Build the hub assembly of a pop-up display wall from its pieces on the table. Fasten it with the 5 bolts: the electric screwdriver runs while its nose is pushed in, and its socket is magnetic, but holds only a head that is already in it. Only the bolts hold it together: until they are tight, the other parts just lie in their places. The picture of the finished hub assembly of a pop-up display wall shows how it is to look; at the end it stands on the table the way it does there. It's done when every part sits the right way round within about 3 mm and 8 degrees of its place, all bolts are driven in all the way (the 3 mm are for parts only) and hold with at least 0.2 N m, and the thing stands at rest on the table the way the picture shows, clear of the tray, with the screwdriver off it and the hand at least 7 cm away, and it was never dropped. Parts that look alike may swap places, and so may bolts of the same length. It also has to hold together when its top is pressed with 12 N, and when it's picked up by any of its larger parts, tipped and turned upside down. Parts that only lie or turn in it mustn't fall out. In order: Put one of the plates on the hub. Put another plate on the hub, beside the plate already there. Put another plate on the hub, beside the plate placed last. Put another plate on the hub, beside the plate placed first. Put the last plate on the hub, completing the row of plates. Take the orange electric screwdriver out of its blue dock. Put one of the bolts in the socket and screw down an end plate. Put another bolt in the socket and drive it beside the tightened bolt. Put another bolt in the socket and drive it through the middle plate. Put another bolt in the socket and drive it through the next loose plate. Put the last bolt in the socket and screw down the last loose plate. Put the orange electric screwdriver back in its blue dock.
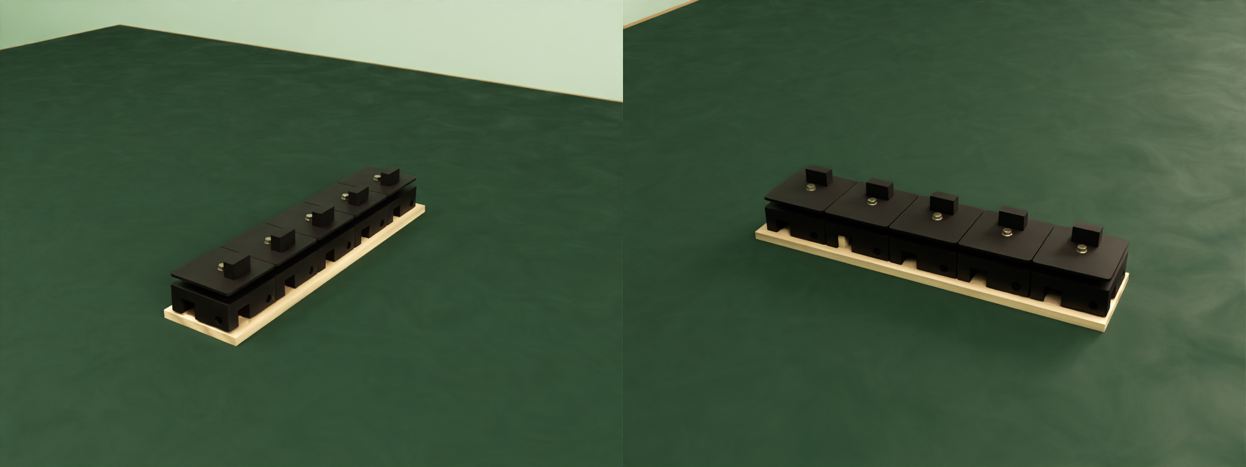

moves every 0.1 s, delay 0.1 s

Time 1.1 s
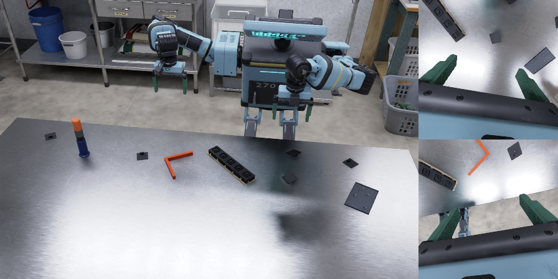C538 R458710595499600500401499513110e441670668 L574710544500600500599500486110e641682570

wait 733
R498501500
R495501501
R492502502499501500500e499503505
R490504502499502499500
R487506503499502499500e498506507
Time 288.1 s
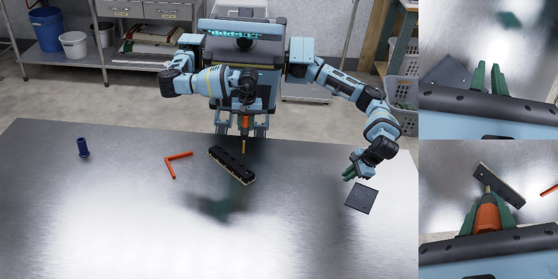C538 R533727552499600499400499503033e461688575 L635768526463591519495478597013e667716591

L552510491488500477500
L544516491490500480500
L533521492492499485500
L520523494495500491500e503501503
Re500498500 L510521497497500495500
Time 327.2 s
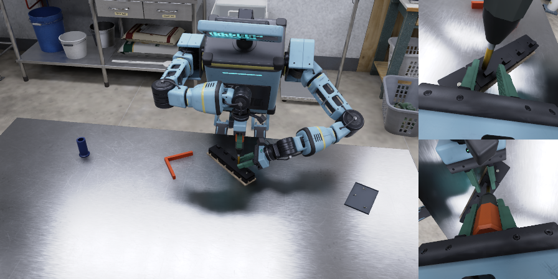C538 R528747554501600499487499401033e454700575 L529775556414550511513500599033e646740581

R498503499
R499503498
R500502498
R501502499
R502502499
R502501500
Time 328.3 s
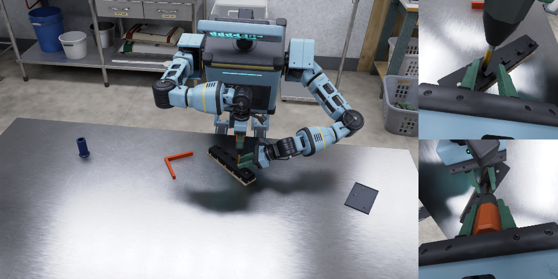C538 R529747555501600499487499401033e454700575 L529775556414550511513500599033e646740581

R497501499
R497502498
R498502497
R500502497
R501501499
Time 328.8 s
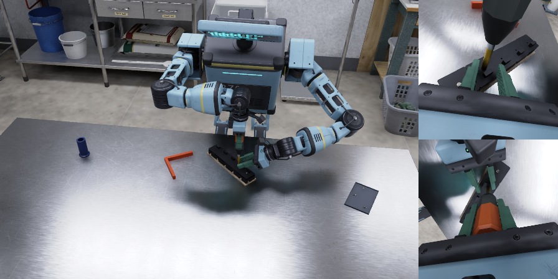C538 R528747554502600500487500401033e454701575 L529775556414550511513500599033e646740581

hold
hold
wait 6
R499502500
R498502501
R498502500
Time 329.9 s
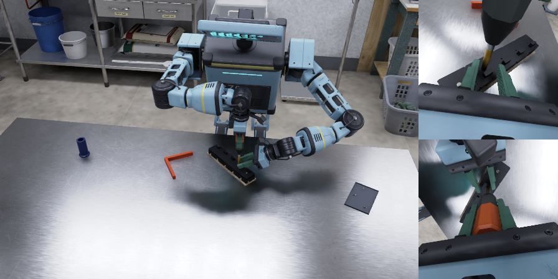C538 R528747554502600500487500401033e454700575 L529775556414550511513500599033e646740581

R499502499
R500502498
R502502498
R502502500
R502501501
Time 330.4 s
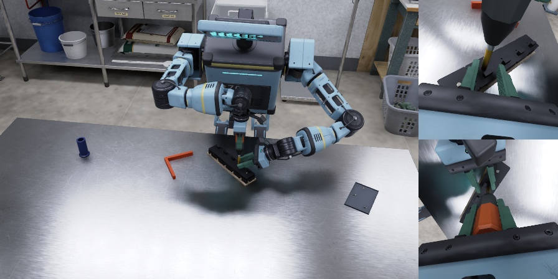C538 R529748554501600500487500401033e454701575 L529775556414550511513500599033e646740581

R501501502
R500502502
R499502502
R498501502
R498502501
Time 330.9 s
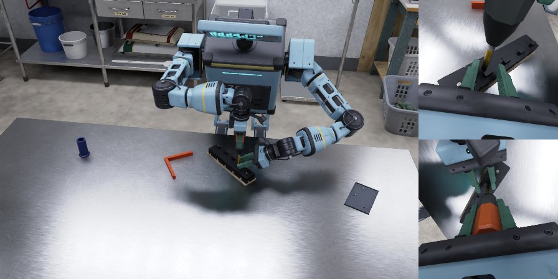C538 R529748555501600498487499401033e454700575 L529775556414550511513500599033e646740581

R497503499
R498502498
R499502497
R500502498
R500502499
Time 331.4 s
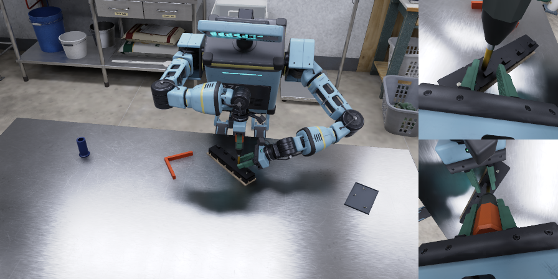C538 R528748554502600500487500401033e454701575 L529775556414550511513500599033e646740581

R500502500
hold
hold
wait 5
R500503500
R501504501
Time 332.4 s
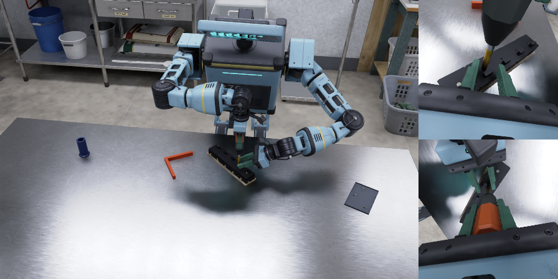C538 R528748554502600500487500401033e454701575 L529775556414550511513500599033e646740581

R501504501
R501504500
R501504500
hold
R501504501
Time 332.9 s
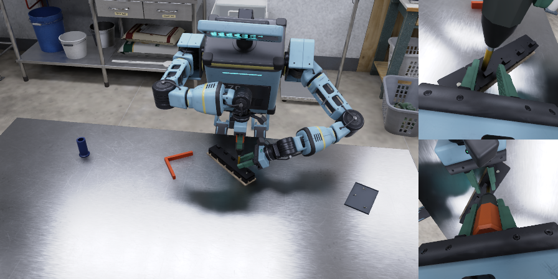C538 R529748554501600499487499401033e455701575 L529775556414550511513500599033e646740581

hold
hold
hold
R500503500
hold
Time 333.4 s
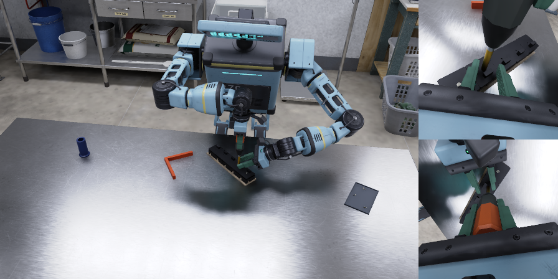C538 R529748554501600499487499401033e455701575 L529775556414550511513500599033e646740581

R500504500
hold
hold
hold
R500504500
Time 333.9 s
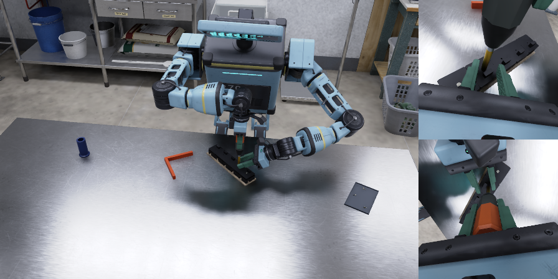C538 R529748554501600499487499401033e454701575 L529775556414550511513500599033e646740581

hold
hold
hold
R500504500
R501504500
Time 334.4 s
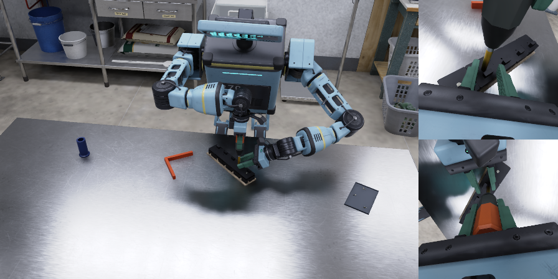C538 R529749554501600499487499401033e454701575 L529775556414550511513500599033e646740581

L500501499
hold
L500501499
hold
L500501500
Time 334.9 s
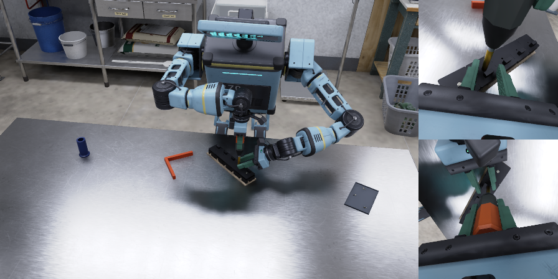C538 R529749554501600499487499401033e455701575 L529775556414550511513500599033e646741581

R500504500 L500501500
hold
L500501499
hold
R500504500 L500501499
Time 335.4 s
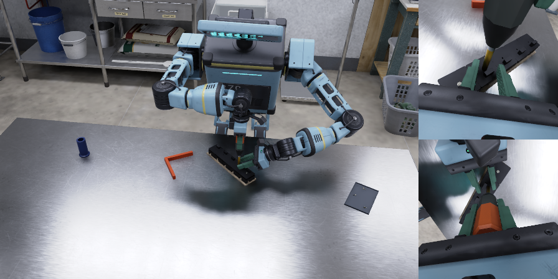C538 R529749554501600499487499401033e455701575 L529776556414550511513500599033e646741581

hold
hold
R500504499
hold
hold
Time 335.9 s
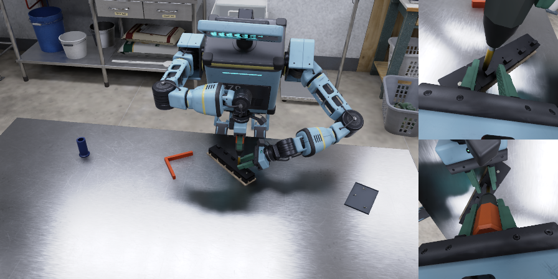C538 R529749554501600500487500401033e454701575 L529776556414550511513500599033e646741581

R500503500
R500501500
R500499500
hold
hold
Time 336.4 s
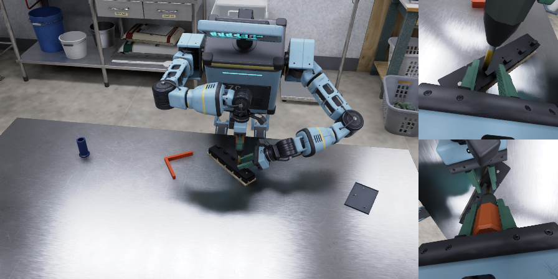C538 R529748554501600499487500401033e455701575 L529776556414550511513500599033e646741581

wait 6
L500501500
L499502500
hold
L500502500
R500499500 L500500500
hold
hold
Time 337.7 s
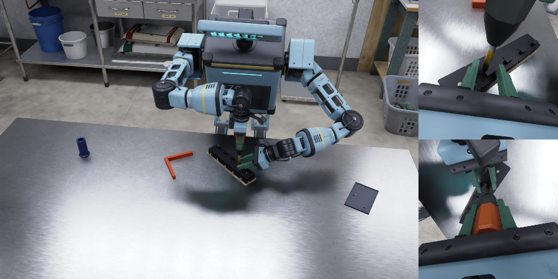C538 R529748554501600499487500401033e454701575 L529776556414550511513500599033e646741581

hold
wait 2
R500499500
R500498499
R500496499
R500494500
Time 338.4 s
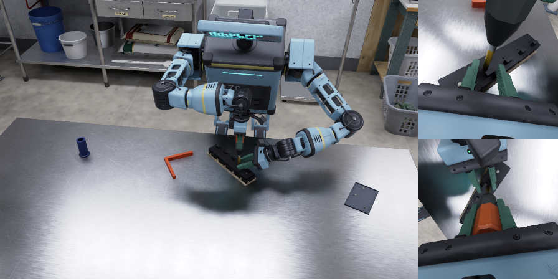C538 R529748554501600500487500401033e454701575 L529776556414550511513500599033e646741581

R500492500
R500492500
R500491500
R500490500
R499489500
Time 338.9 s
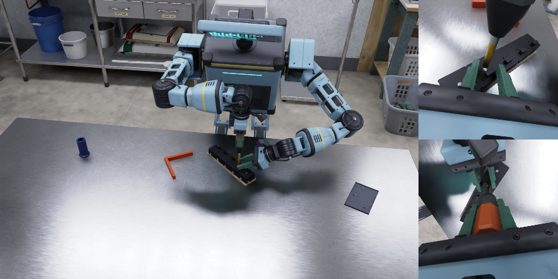C538 R529744554501600499487499401033e455699575 L529776556414550511513500599033e646741581

R499490500 L501497501
R499492500 L501496501
L500497500
hold
hold
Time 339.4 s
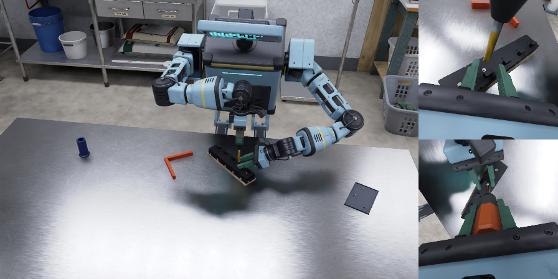C538 R528741554501600499487499401033e455697575 L529775556414550511513500599033e646740581

hold
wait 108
R500498501500498500500 L502498500
R500496503500493500500 L507495499
R499493505500486500500 L514489499
R498490507500476500500 L522482499
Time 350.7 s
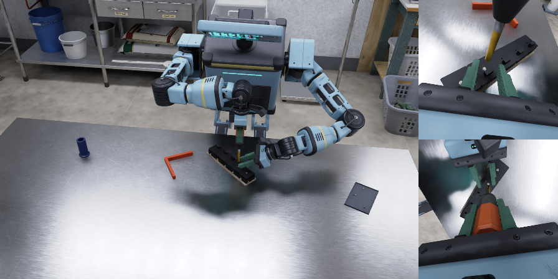C538 R528740555501600499495499400033e455697575 L531773556414550511513500599033e647740581

R497488508500468500500 L531478496498502500480
R497486510500464500500e497493501 L539481491494504500500
R497486511500462501500e496489502 L544487489491505500500
R497485511500461501500e495481503 L546493490489507500500
R497485510500462500500 L548497490488507501500e522486521
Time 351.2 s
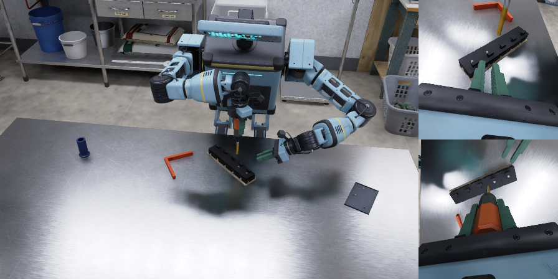C538 R527733560501600500561500421033e452692576 L554764551415552511520513597013e662731591

R496488510500464500500 L550502491489507501500
R497487507500469500500e497491502 L551500488488507500500
R498492506501476500500e497486503 L551505489489508498500
R499492504500482500500 L551503488489507497500
R499494503500488500500 L550501487490506495500
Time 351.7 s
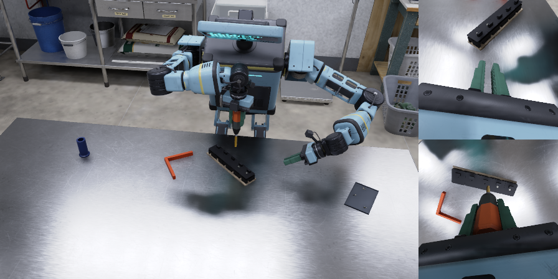C538 R525727564500600500593500463033e451686577 L581764545417555510533533589013e671723601

R500498502500493500500 L549503489492506492500
L548500488492506489500
L549501488493505486500
L552503487494504484500
L553505487495503482500
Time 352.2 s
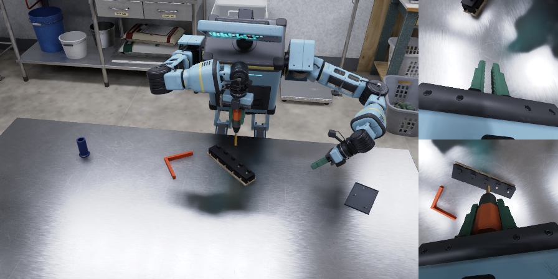C538 R525727564500600500595500469033e451686577 L606765539430571509547536580013e674718604

L552505486495502479500
L553504486495502477500
L555505486496501476500e500491497
L556507486496500475500
L556508485496500475500
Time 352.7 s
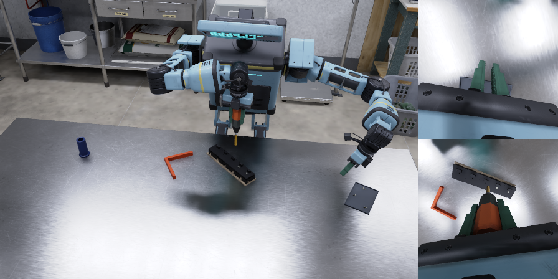C538 R525727564500600500595500468033e451686577 L639768531468595504563518576013e675713604

L551513486497501477500
L543518489497501480500
L531522493498500485500
L517524497499500491500
L506521499499500496500
